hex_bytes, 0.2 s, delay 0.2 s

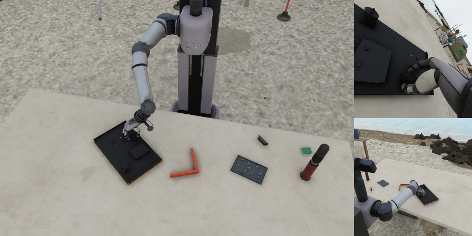R -233 1087 825, 2 100 -1, -99 2 -15, 33, tips 12 17 105, 20 62 106, 5 62 105, -8 34 55. Base. Camera 1125, -1 76 65, 100 1 0

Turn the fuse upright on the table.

8027FC73880080080094C800800800800800800800800800800800800800800800
